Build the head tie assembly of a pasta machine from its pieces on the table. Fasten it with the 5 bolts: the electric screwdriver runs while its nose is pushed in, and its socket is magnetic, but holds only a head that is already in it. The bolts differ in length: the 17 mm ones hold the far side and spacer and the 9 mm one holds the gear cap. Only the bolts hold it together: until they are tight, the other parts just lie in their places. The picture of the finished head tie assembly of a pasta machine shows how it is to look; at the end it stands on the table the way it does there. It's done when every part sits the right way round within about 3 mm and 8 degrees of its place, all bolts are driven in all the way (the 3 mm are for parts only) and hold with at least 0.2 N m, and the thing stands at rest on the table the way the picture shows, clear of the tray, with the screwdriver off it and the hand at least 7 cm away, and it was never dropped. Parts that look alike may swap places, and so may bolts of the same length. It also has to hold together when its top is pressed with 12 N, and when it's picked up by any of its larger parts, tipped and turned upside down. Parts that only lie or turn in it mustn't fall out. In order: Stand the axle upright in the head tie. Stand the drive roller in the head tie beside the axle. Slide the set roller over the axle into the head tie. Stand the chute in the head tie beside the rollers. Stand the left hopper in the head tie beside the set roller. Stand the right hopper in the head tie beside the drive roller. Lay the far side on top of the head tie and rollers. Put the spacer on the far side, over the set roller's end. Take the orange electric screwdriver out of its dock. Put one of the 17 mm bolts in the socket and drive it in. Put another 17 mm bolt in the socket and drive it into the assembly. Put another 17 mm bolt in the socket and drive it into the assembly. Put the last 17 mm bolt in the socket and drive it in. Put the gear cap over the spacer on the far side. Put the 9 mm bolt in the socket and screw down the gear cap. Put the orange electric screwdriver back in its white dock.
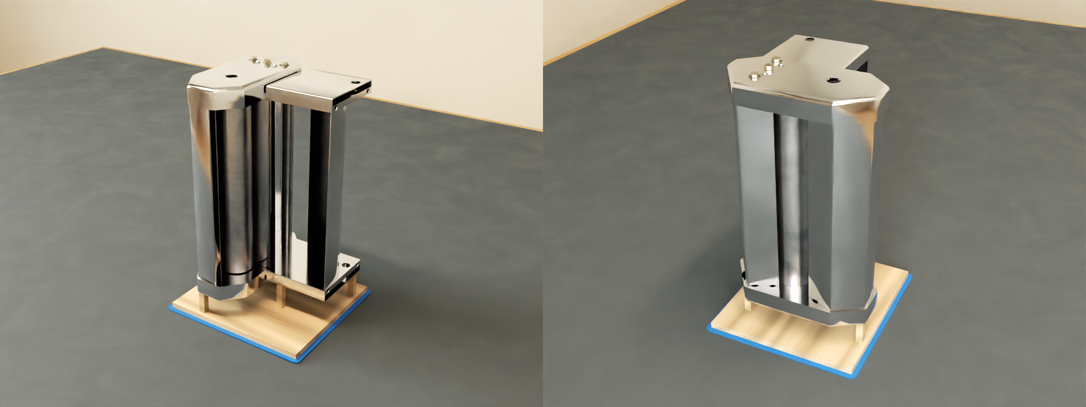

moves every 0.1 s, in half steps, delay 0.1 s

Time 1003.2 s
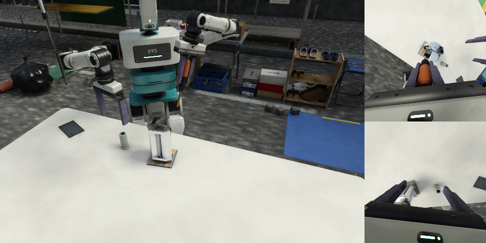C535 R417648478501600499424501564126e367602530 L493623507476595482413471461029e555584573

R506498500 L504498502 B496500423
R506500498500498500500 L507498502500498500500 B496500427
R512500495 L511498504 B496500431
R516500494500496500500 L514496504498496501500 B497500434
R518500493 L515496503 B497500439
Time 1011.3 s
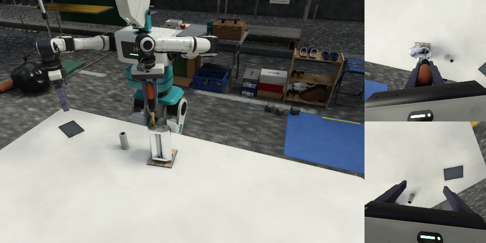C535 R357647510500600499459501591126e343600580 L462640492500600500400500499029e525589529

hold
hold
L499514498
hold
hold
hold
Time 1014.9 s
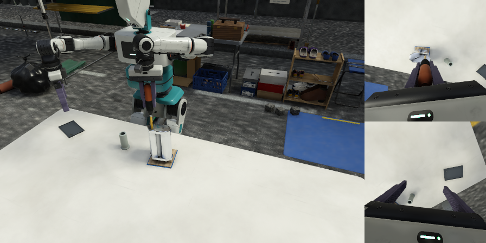C535 R357648509500600499459501591126e343600580 L461638484499600499400499500029e521589527

L500506500
L498510501
L498514501
L500514500
hold
L500512500
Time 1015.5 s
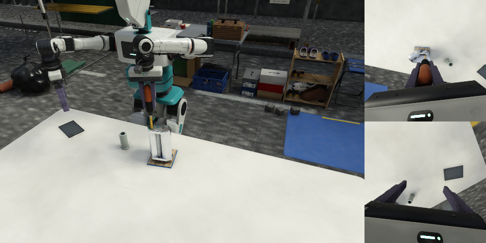C535 R357647510500600499459501591126e343600580 L460639484499600499400499500029e521589527

L500512500
L500514500
L500514500
L500514500
L499516498
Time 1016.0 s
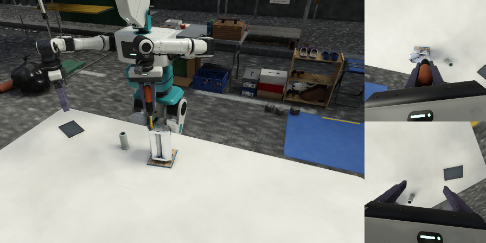C535 R357647510500600499459501591126e343600580 L460640484499600499400499500029e521590527

hold
hold
L500516497
hold
L502518499
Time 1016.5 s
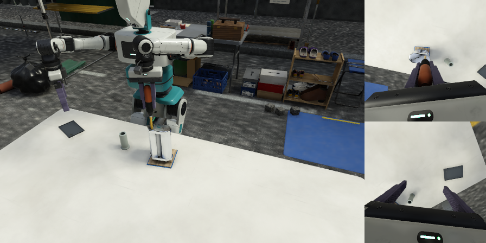C535 R357647510500600499459501591126e343600580 L460640484500600499400500500029e521590527

hold
hold
L502516499
hold
hold
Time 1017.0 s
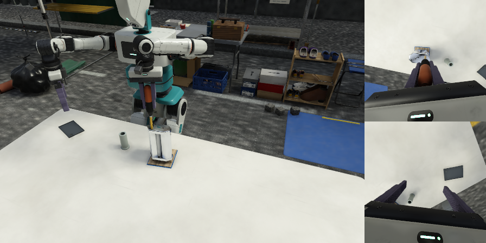C535 R357647510500600499459501591126e343600580 L460640484499600499400499500029e521590527

hold
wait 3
L500510500
L501498502
L503488503500500500500
L504484502
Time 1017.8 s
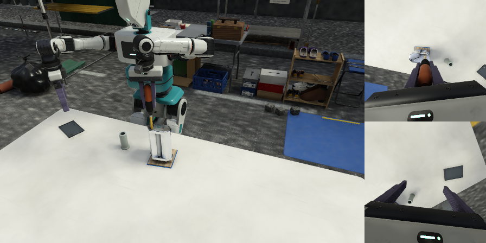C535 R357648509500600499459501591126e343600580 L460639484499600499400499500029e521590527

L503474503
L498472501
L497480500
hold
hold
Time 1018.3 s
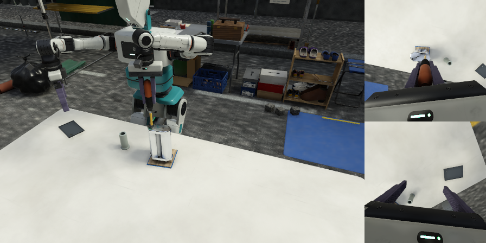C535 R357648509500600499459501591126e343600580 L461634485499600499400499500029e520588527

hold
hold
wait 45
R497506505500500500460 L500494500
R487528516500498500460 L500482500
R477550531500494500460 L500474500
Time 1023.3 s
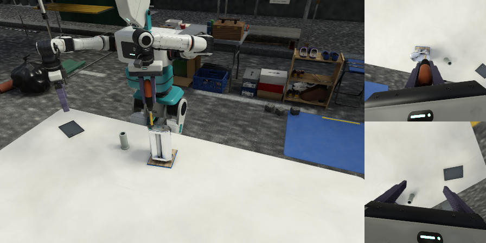C535 R356649510500600499458501591126e343600580 L461633484499600499400499500029e520587527

R468566546500492500500 L500480500
R468572554500490500460
R469574556502488499460
R468574557502488499460
R465574557500488500500
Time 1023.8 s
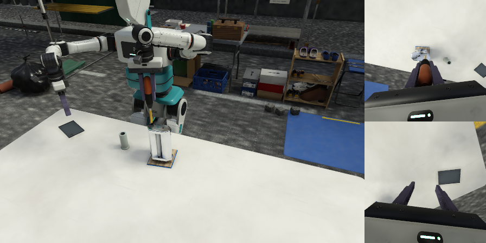C535 R348668523500600499450501587060e327610592 L461630484499600499400499500029e519586528

R463574555500488500500
R461576552502488499500
R462578548502486499500
R467582547500486500500
R470584545500486500500
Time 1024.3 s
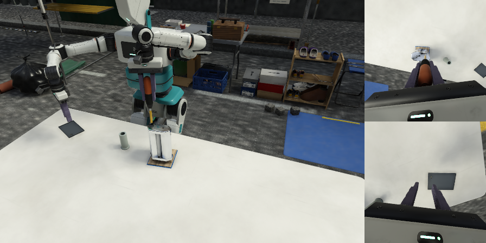C535 R338690538500600499439501580046e317620608 L461630484499600499400499500029e519586528

R475582535500488500500
R483576523500490500500
R492564509
R497546503
R500522500
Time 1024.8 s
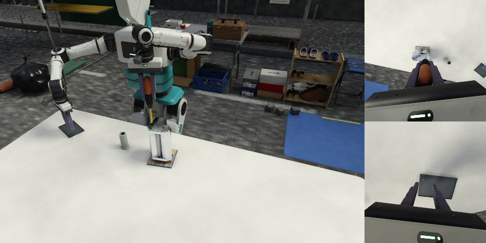C535 R333710545501600499433501574046e314628616 L461630484499600499400499500029e519586528

hold
hold
hold
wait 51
R500498500500494500500
R499496498500480500500
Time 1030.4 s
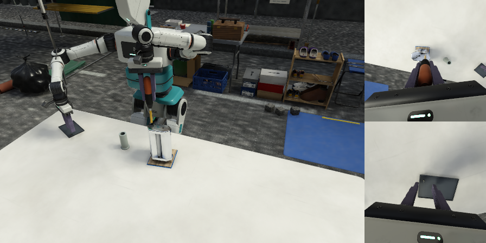C535 R333712544500600499433501574046e315629615 L461630484499600499400499500029e519586528

R499496498500468500500
R500494497500464500500
R500494497500464500500e500490497
R500494497500464500500
R500492500500464500500
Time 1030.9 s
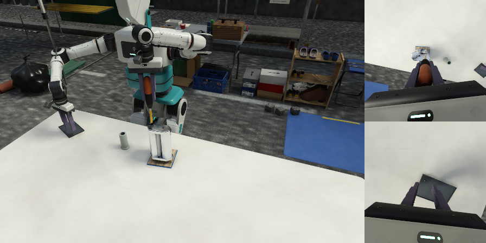C535 R332710544501600499413501550046e315628615 L461630484499600499400499500029e519586528

R500492500500464500500
R500494500500464500500
R500494500500466500500
R500494500500466500500
R500494500500464500500
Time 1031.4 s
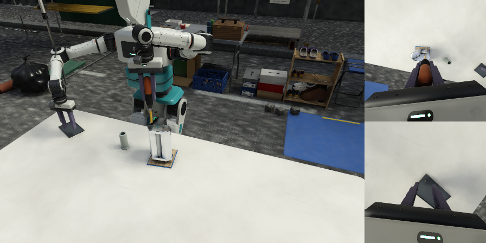C535 R332708543501600500402501518046e315627615 L461630484499600499400499500029e519586528

R500496500500464500500
R500496500499464498500
R499494498500464500500
R497494497500466500500 L498498501
R496496498500466500500
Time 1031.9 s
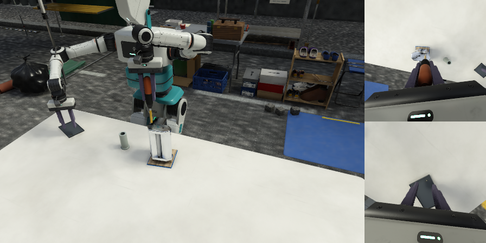C535 R332707543501600500402501482046e314627615 L461630484499600499400499500029e519586528

R497498500500464500500
R500500500500464500500
R502500499500466500500
R502502499500466500500
R500506500500464500500
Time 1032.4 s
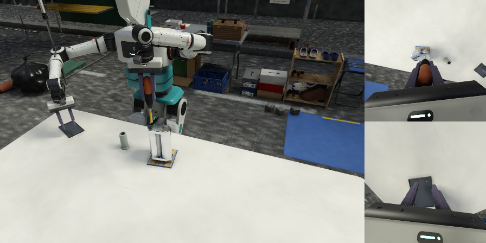C535 R332707542501600500413501450046e314626615 L461630484499600499400499500029e519586528

R498514501500470500500
R500524500500484500500
R503526500500494500500
R501516502
hold
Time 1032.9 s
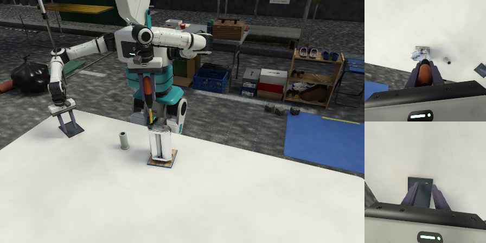C535 R333712542501600501424502435046e315628614 L461630484499600499400499500029e519586528

hold
hold
hold
hold
hold
L500498500
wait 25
R500502500500498500496
R500506497498496501500e500496497
R500512494498494501500
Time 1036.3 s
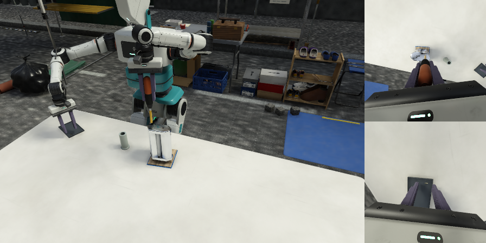C535 R333712542501600500424501435043e315628614 L461630484499600499400499500029e519586528

R500514494500492500496
R500516497500490500500
R500514497500492500496
R499512498500494500500
R499512498500496500496
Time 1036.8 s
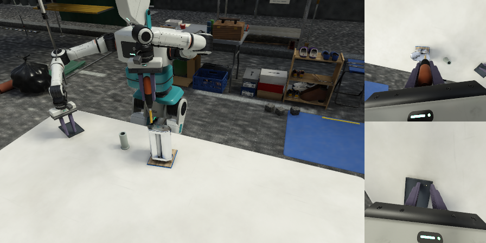C535 R333716541501600500429501429034e316629612 L461630484499600499400499500029e519586528

R500512500
R500510500500500500496
R498508501
R498508501497500500496
hold
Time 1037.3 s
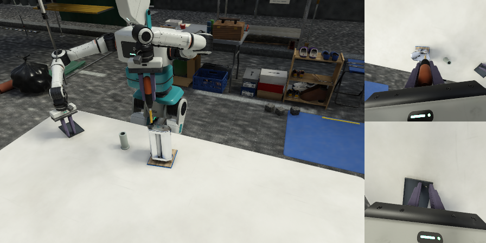C535 R332718540501600500430500428022e316630612 L461630484499600499400499500029e519586528

R501508502502500499500
R501508502503500500496
hold
R504508505502500499496
hold
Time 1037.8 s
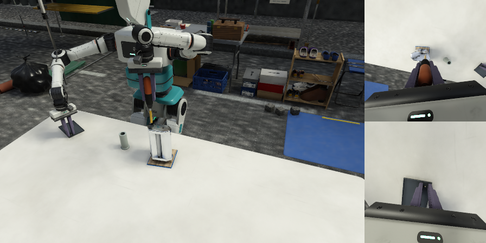C535 R332718540500600499430499428015e316630612 L461630484499600499400499500029e519586528

R505508506503500497496
hold
R504508507503500497497
hold
R502508506502500499497
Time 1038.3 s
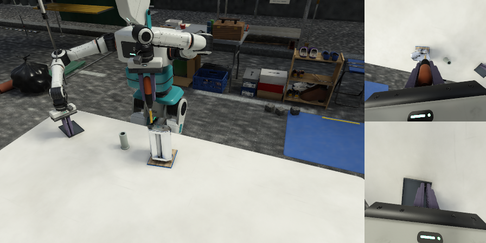C535 R332718540500600499430500428008e316630612 L461630484499600499400499500029e519586528

hold
hold
hold
R501510504502500499497
hold
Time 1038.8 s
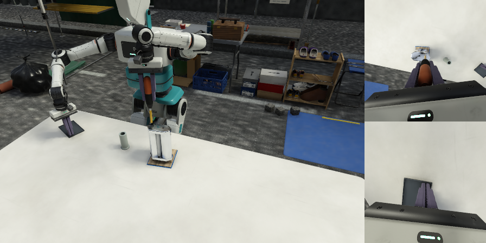C535 R332718540501600499430500428003e316630612 L461630484499600499400499500029e519586528

hold
R501510504502500499506
hold
hold
hold
hold
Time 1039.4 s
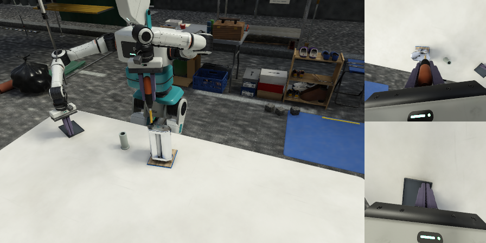C535 R333718540501600499431500428002e316630612 L461630484499600499400499500029e519586528

hold
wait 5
R501510504500500500516
hold
hold
hold
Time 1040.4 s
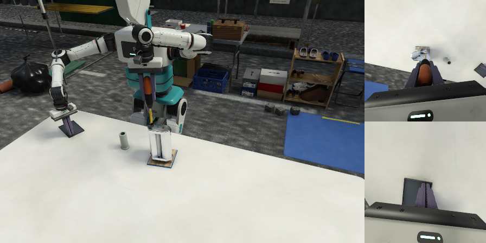C535 R333718540501600499431499428003e316630613 L461630484499600499400499500029e519586528

hold
hold
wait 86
R500502503502500499527
R500480503
R500458503
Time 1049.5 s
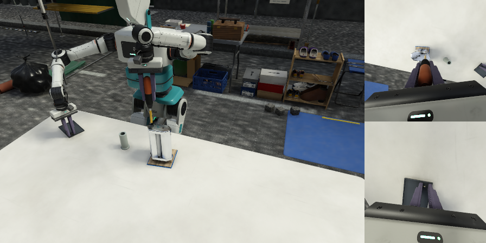C535 R333718541501600499431500428019e316630613 L461630484499600499400499500029e519586528

R502450506
R504462510
R502494509503502500500
R503520503
R500520500500500500500
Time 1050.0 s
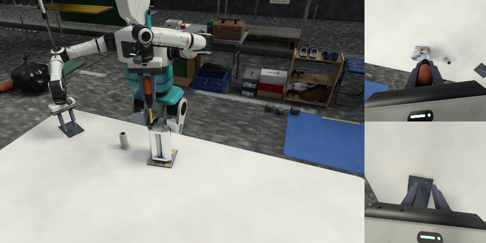C535 R333710542501600500430501429046e315627615 L461630484499600499400499500029e519586528

hold
R500500500
hold
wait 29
R500500500500500500496
R500506500500502500500
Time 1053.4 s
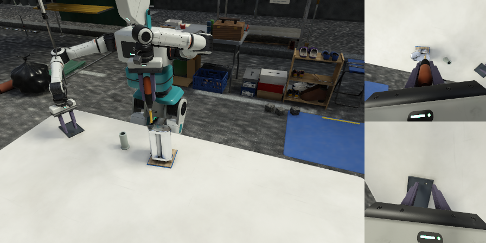C535 R333712542501600500430500428046e315628614 L461630484499600499400499500029e519586528

R500516500500506500500
R498520501500508500500
R498518501500508500496
R500518500
R500516497500502500496
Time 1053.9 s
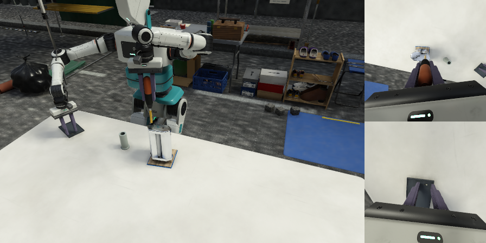C535 R333716542501600500426501433038e315630614 L461630484499600499400499500029e519586528

R499512498
R500508500500500500496
R498508501
R501510502500500500496
hold
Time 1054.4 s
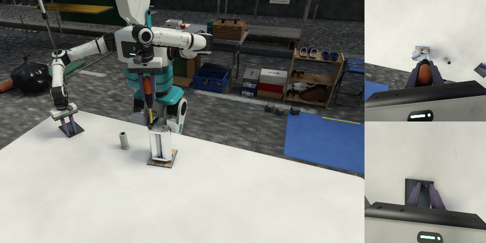C535 R332718541500600499426500433026e316631613 L461630484499600499400499500029e519586528

R504510505502500499496
hold
R505510506503500497496
hold
R507510508503498497496
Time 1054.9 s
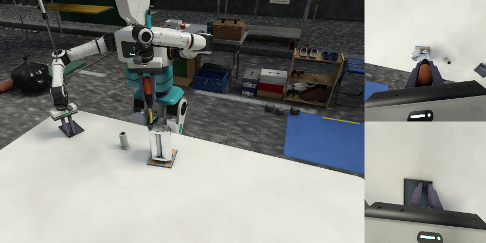C535 R332718541500600498425499433020e316631613 L461630484499600499400499500029e519586528

hold
R508510509505500496496
hold
R501504502502500499497
hold
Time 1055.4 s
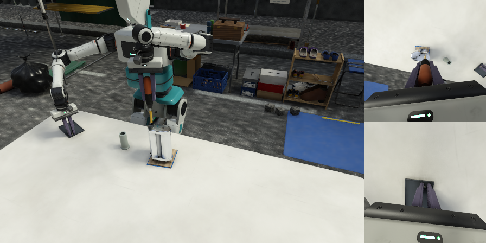C535 R333719542501600500426501433010e316631613 L461630484499600499400499500029e519586528

R500504500500500500497
hold
hold
hold
R500504500500500500497
hold
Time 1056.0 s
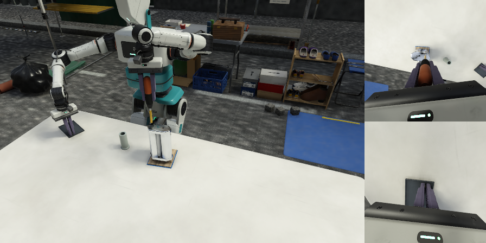C535 R333719542501600500426501433006e316631613 L461630484499600499400499500029e519586528

hold
hold
hold
R500504500500500500513
hold
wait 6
